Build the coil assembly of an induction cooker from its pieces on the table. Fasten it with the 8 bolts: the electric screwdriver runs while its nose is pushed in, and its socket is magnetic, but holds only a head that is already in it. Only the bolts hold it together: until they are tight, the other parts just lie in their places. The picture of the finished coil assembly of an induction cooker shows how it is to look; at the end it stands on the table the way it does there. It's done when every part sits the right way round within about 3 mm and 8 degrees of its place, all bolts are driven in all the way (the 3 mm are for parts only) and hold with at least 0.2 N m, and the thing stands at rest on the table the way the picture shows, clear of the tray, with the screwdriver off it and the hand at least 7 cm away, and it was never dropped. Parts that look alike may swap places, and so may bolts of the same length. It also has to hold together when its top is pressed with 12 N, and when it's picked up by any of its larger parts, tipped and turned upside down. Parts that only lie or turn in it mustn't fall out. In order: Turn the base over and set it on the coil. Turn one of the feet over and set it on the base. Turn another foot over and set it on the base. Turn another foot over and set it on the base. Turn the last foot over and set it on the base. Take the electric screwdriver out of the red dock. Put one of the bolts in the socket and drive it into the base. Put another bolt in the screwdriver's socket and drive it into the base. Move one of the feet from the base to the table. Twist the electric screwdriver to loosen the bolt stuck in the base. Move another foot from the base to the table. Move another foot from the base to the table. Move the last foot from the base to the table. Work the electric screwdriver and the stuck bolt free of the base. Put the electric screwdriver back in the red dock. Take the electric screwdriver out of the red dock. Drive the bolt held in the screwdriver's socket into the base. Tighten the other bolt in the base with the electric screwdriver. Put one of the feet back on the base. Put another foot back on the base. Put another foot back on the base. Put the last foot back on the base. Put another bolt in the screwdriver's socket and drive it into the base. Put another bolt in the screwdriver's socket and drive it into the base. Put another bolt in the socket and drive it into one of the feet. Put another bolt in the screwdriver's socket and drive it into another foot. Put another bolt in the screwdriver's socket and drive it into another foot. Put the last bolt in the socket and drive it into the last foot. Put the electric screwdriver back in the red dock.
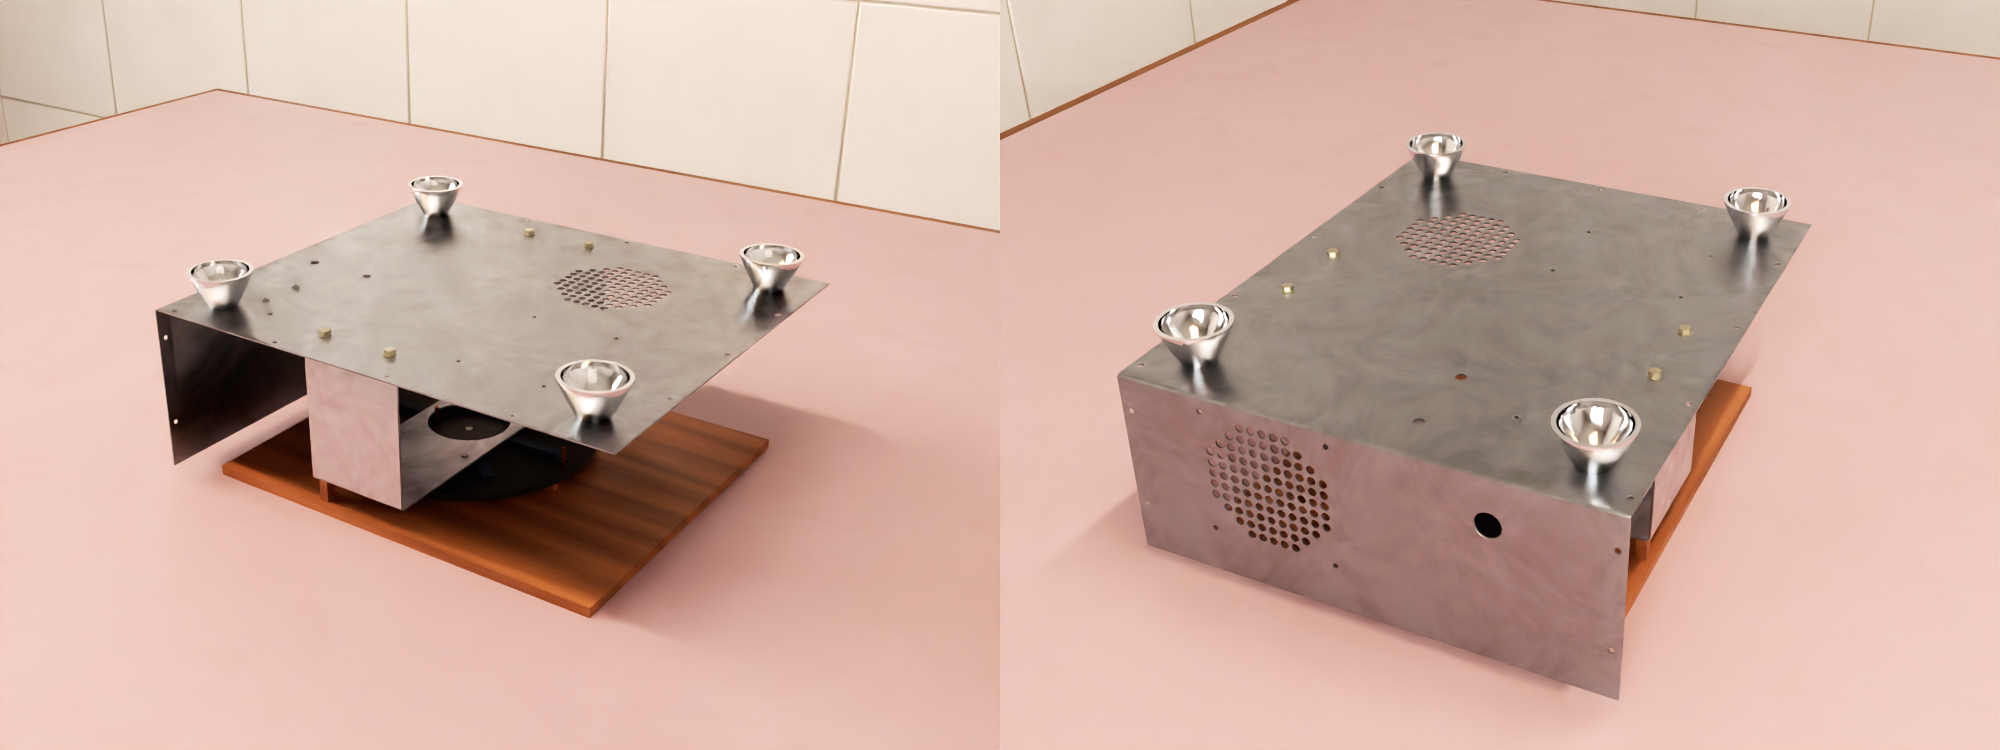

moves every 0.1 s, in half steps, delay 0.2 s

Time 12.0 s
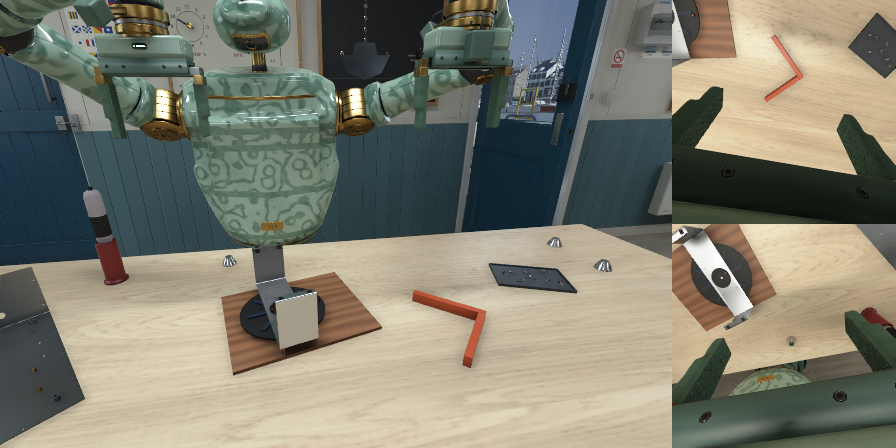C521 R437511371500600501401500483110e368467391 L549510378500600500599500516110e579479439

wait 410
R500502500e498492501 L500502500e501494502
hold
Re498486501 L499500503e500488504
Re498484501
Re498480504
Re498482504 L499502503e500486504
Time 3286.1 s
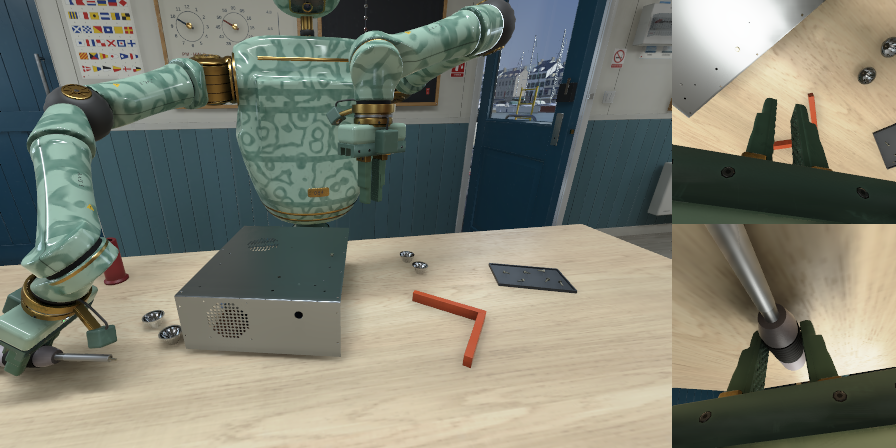C521 R387588339440580505495503400031e393503390 L517541384500600500582500557016e575467424

hold
hold
hold
hold
hold
hold
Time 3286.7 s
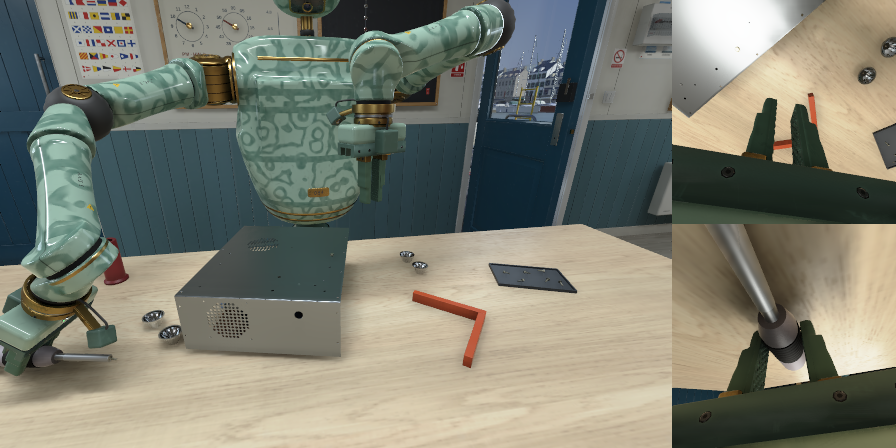C521 R387588339440580505495503400031e393503390 L517541384500600500582500557016e575467424

hold
hold
hold
hold
R500500500
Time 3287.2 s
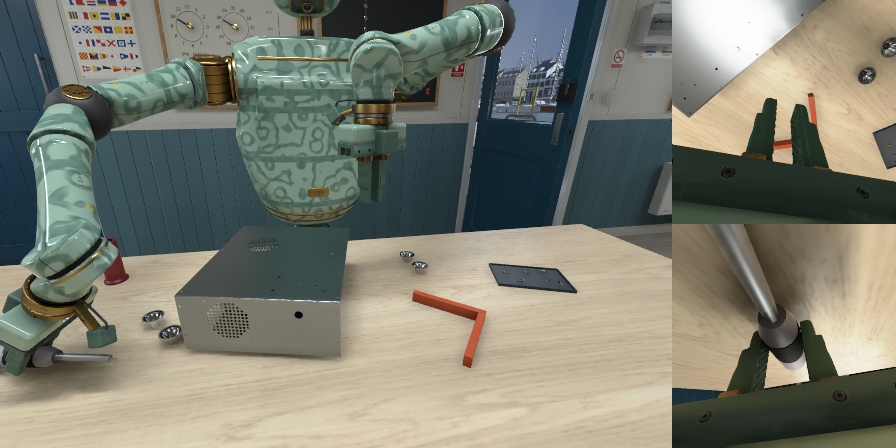C521 R387588339440580505495503400031e393503390 L517541384500600500582500557016e575467424

R502504499
R503506501
R501506502
R499504503
hold
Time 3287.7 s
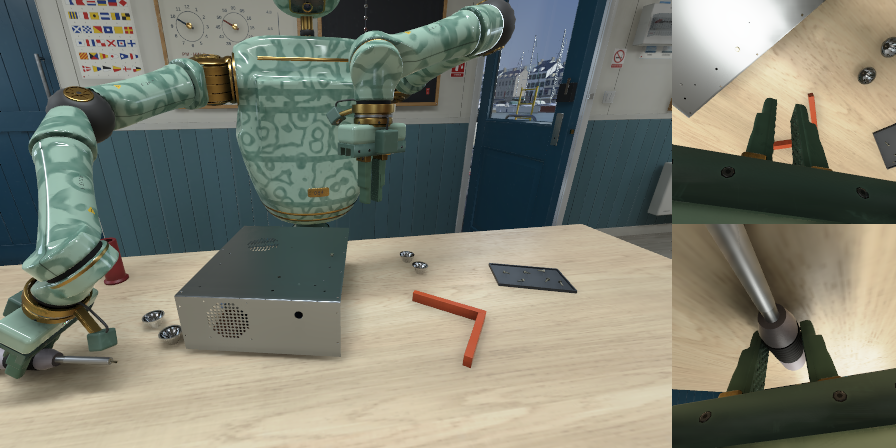C521 R387589339440580505495503400031e393504390 L517541384500600500582500557016e575467424

hold
hold
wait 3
R500498500498500501521
hold
R501498502
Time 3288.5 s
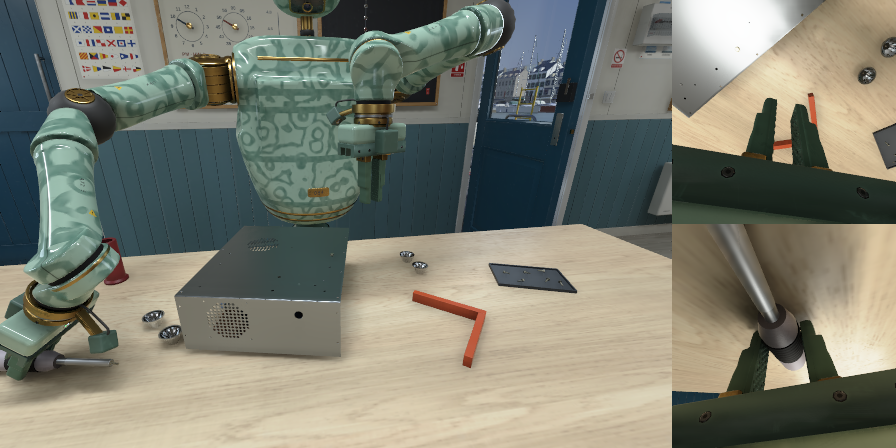C521 R387590339440580505495503400037e393504390 L517541384500600500582500557016e575467424

hold
R501496502
R501484502
R501470502
R500456500
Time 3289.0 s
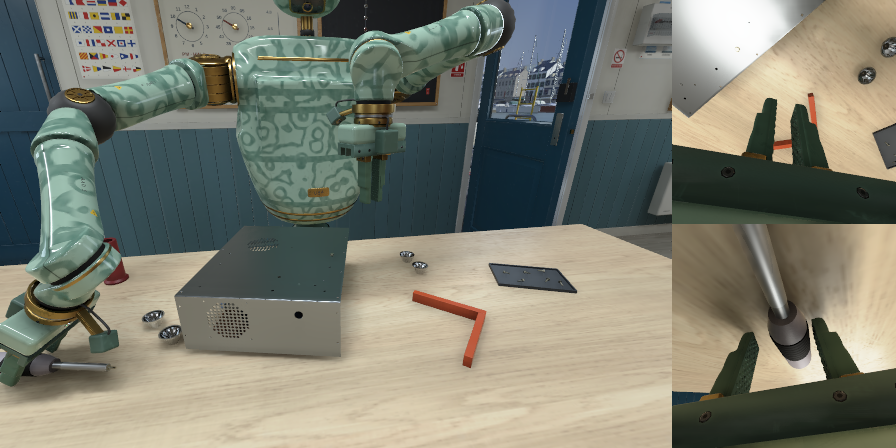C521 R387589339439579505495502400052e393503390 L517541384500600500582500557016e575467424

R502444499
R500438500
R497444502
R496458500
R497476499
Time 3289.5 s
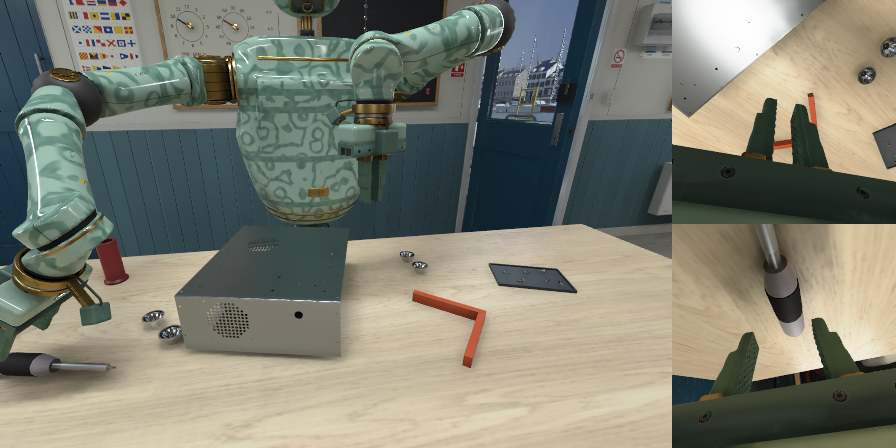C521 R387574339440580504496502400052e387494391 L517541384500600500582500557016e575467424

hold
hold
hold
R499498503
hold
hold
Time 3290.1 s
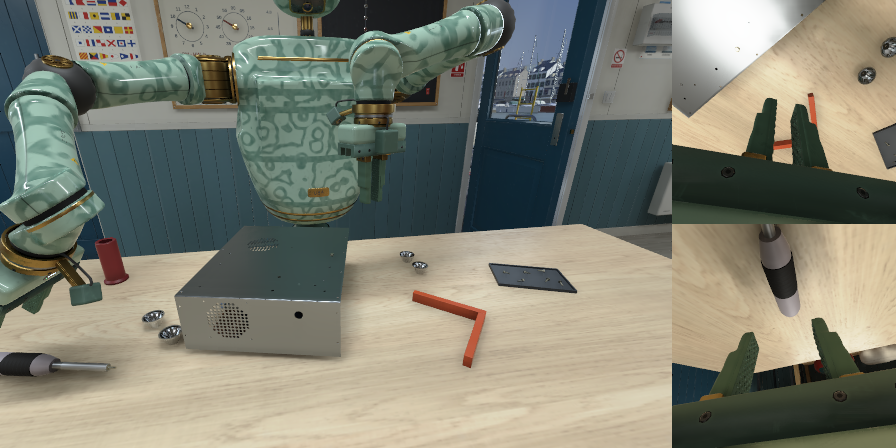C521 R386571339439579505495502400052e387492391 L517541384500600500582500557016e575467424

hold
hold
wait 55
L499494503
L499488503
L500484500
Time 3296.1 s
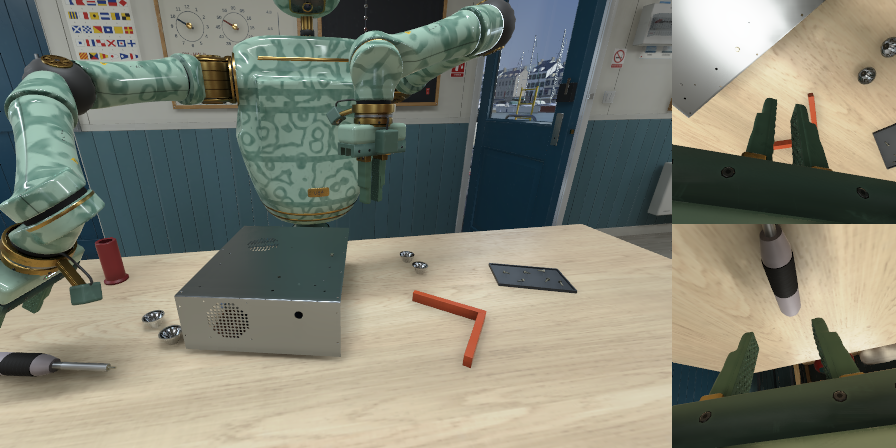C521 R386571339439579505495502400052e387492391 L517540385500600500582500557016e575466424

L500484500
L501490502
hold
hold
L498498501
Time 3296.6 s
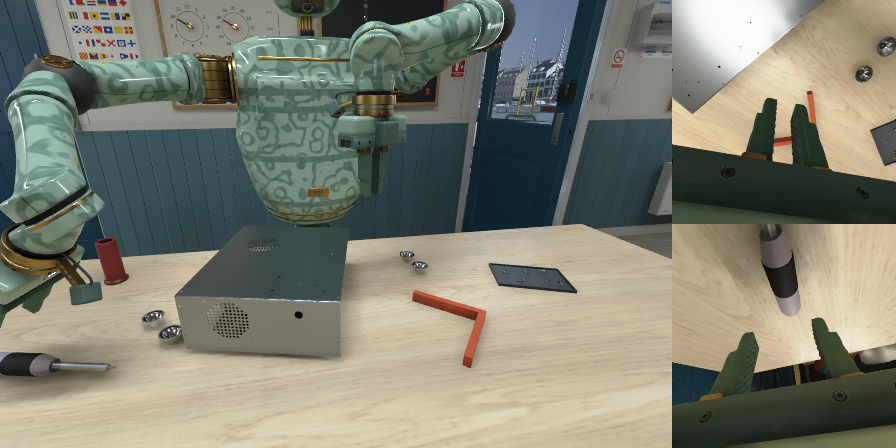C521 R386571339439579505495502400052e387492391 L517538385500600500582500557016e575465424

hold
hold
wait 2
B499495500
B499486500
B498478500
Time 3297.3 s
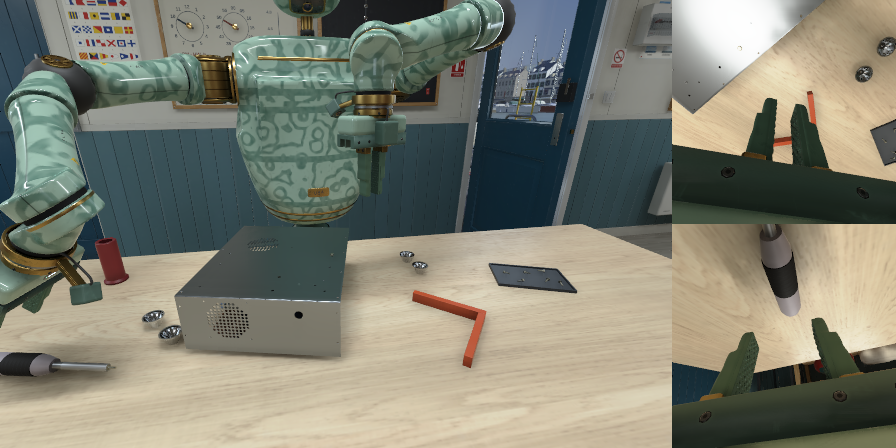C521 R385570339439579505495502400052e386492391 L516538384500600500582501557016e574465424

B497470499
B496463499
B495457500
B495454500
B495452500
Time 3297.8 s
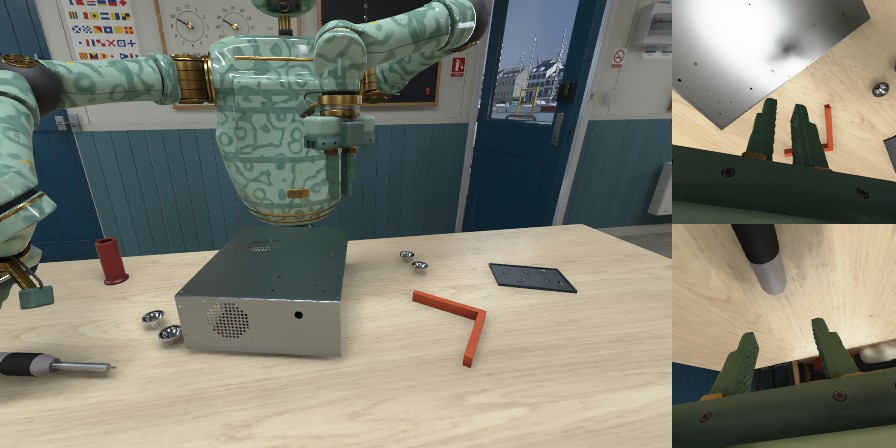C521 R365571336439579505495502400052e368492388 L495538381500600500582500557016e556465421

B495451499
B495452499
B495455500
B496459500
B497465499
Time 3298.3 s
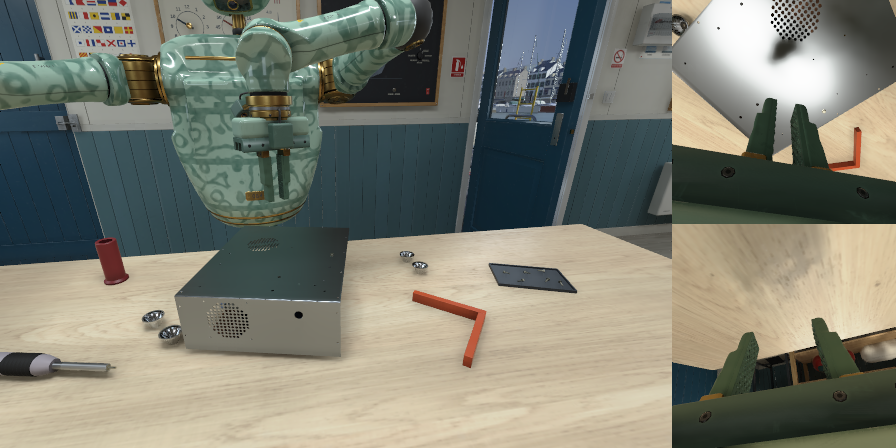C521 R341571332440580505495503400052e342492384 L471538377500600500583500556016e530465417

B497473499
B498481500
B499489500
hold
hold
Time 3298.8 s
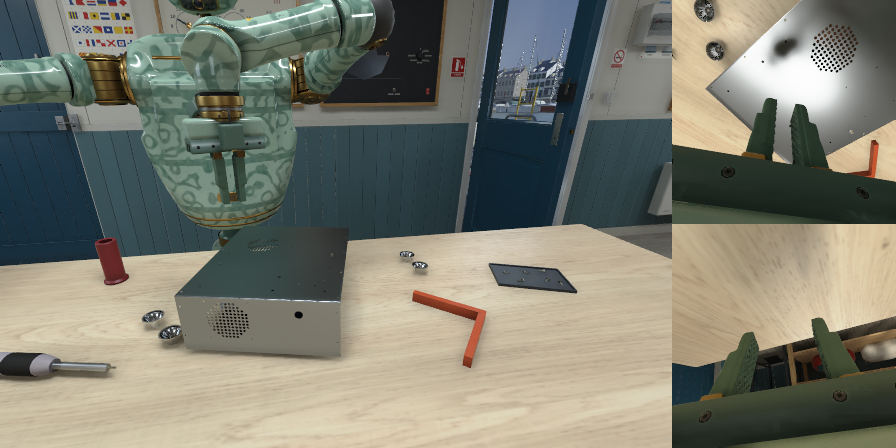C521 R327571330440580505495502400052e328492382 L458538375500600500583500556016e516465414

hold
hold
hold
hold
hold
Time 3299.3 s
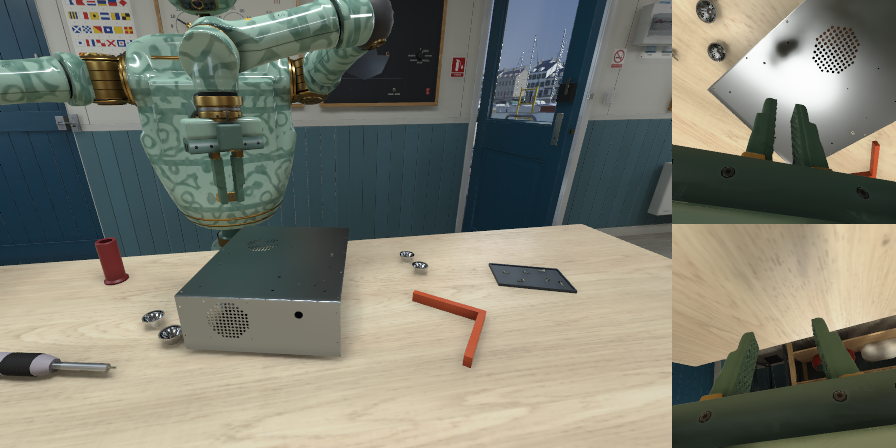C521 R327571330439579505495502400052e328492382 L458538375500600500583500556016e516465414

hold
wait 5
R500498500500500500508
R503498501502498499500
R507498503504494495500
R512498504509486492500
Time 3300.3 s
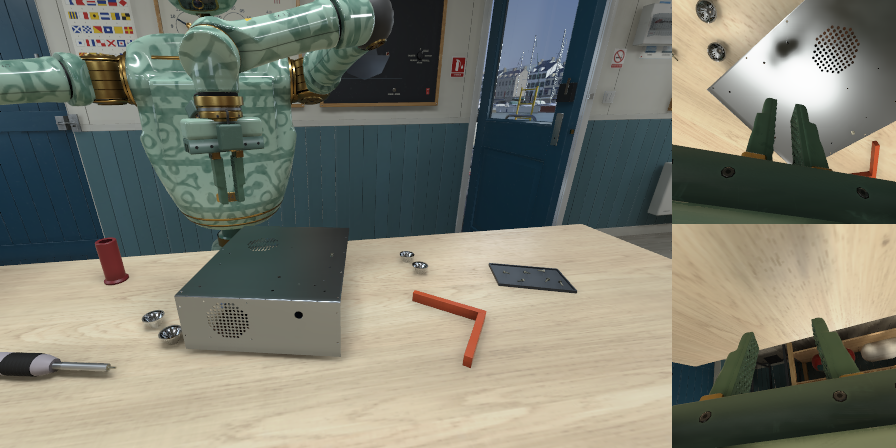C521 R328571330440580505496503400060e328492382 L458538375500600500583500556016e516465414

R515496505513480487500
R519498505515476486500
R523498503516472484500
R525500503516472484500
R524500504516470484500
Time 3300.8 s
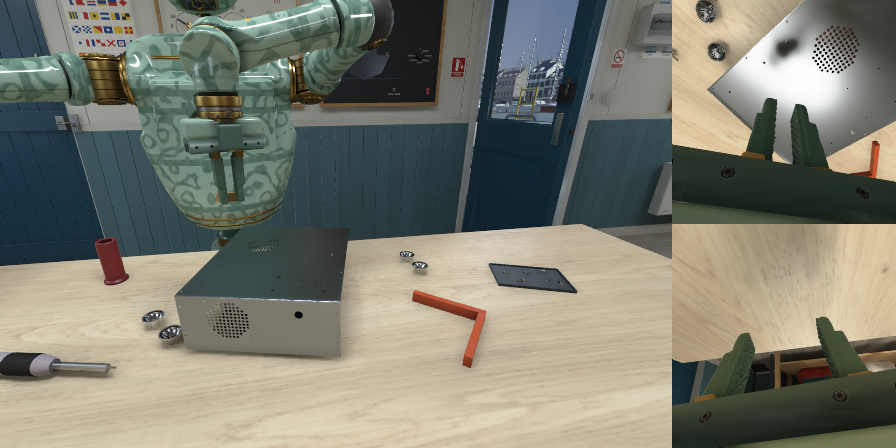C521 R332570331448585504516515402060e326490383 L458538375500600500583500556016e516465414

R524498504516470484500
R521498504513470483500
R521500504511470484500
R521498504511470484500
R524498504511470484500
